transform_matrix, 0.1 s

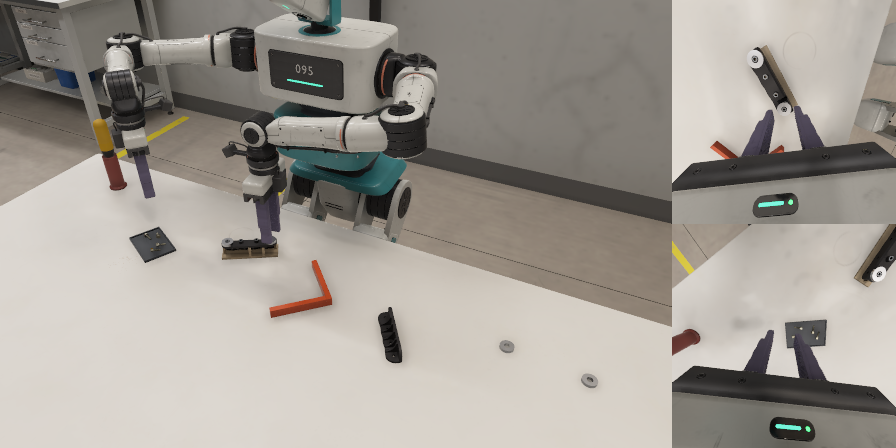R 447 -278 122, 0 0 -100, 63 78 0, 38. L 398 41 63, 2 2 -100, -98 -19 -2, 38. Base. Camera 1188 650 799, -71 -39 -59, -47 88 -2
right matrix: -0.776 0.630 0.002 0.447 0.630 0.776 0.000 -0.278 -0.002 0.001 -1.000 0.122; gripper: 0.038
left matrix: 0.195 -0.981 0.021 0.398 -0.981 -0.195 0.016 0.041 -0.011 -0.023 -1.000 0.063; gripper: 0.038
base: 0.000 0.000 0.000

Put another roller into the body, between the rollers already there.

right matrix: -0.776 0.630 0.003 0.447 0.630 0.776 -0.001 -0.278 -0.002 0.001 -1.000 0.122
left matrix: 0.117 -0.993 0.022 0.399 -0.993 -0.117 0.014 0.076 -0.011 -0.023 -1.000 0.082; gripper: 0.042
